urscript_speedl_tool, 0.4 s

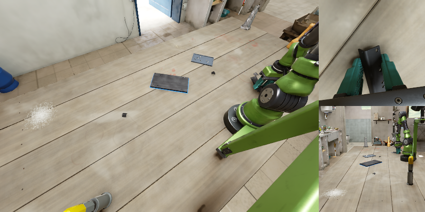R 575 500 431, 1 100 -4, -100 1 9, 34. Camera 531, 0 85 52, 100 0 0

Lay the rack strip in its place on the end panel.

speedl(in_tool([-0.051, 0.133, -0.103, -0.01, 0.57, 0.06]), a=5)
rq_move(171)
